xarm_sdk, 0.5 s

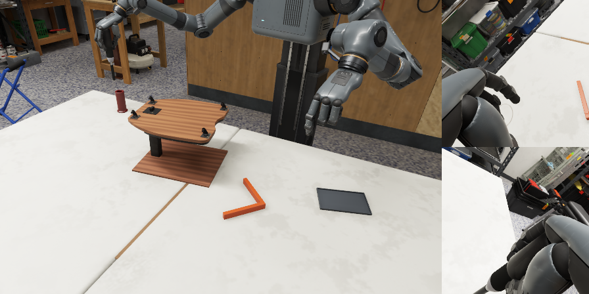R 512 -577 1053, 8 -4 -100, 95 -30 9, 19, tips 10 30 122, 25 66 124, 6 64 124, -14 43 56. L 532 390 1053, 0 0 -100, -100 0 0, 46, tips 16 -4 122, 27 -89 124, 6 -44 75, -13 -41 66. Base. Camera 1198 638 1406, -64 -55 -54, -66 75 2
right.set_servo_cartesian([511.5, -577.3, 1052.6, 174.9, 0.5, 72.7])
right.set_gripper_position(167)
right.move_thumb(10.3, 30.0, 122.4)
right.move_index(25.3, 66.3, 123.8)
right.move_middle(5.6, 64.4, 124.1)
right.move_ring(-13.6, 42.8, 56.2)
left.set_servo_cartesian([532.0, 389.9, 1053.1, -180.0, 0.0, -90.2])
left.set_gripper_position(407)
left.move_thumb(16.5, -3.9, 122.5)
left.move_index(27.4, -89.0, 124.1)
left.move_middle(5.6, -43.7, 75.0)
left.move_ring(-13.1, -40.6, 66.3)
base.move(0.0, 0.0, 0.0)

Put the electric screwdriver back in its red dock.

right.set_servo_cartesian([506.5, -562.5, 1028.7, 175.3, 0.3, 72.7])
right.set_gripper_position(38)
right.move_thumb(18.0, 64.8, 107.0)
right.move_index(24.2, 51.5, 118.6)
right.move_middle(5.6, 47.7, 116.7)
right.move_ring(-13.4, 42.8, 56.1)
left.set_servo_cartesian([531.8, 390.4, 1053.0, -180.0, -0.1, -90.2])
left.set_gripper_position(405)
left.move_thumb(16.5, -3.7, 122.0)
left.move_index(27.2, -88.7, 124.0)
left.move_middle(5.6, -43.7, 74.8)
left.move_ring(-13.2, -40.6, 65.6)
